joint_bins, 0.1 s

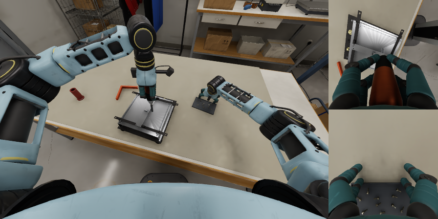R joints 57 37 -70 67 43 -65 152, 638 -311 22, 39 -20 -90, -45 -89 0, 88, tips 19 -52 131, 19 52 131, -19 49 131, -19 -55 131. L joints 93 27 -79 100 97 -103 74, 434 61 269, -4 2 -100, -100 0 4, 12, tips 19 15 130, 19 -14 130, -19 -5 130, -19 5 129. Torso joints 680. Base. Head 0 55. Camera 129 0 608, 57 0 -82, 0 -100 0

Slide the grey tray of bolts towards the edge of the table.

124 135 129 140 126 126 133 201 128 128 128 128 128 128 128 128 128 128 128 128 128 128 128 128 128 128 128 0 128 128 128 129 128 128 128 128 128 128 128 128 128 128 128 128 128 128
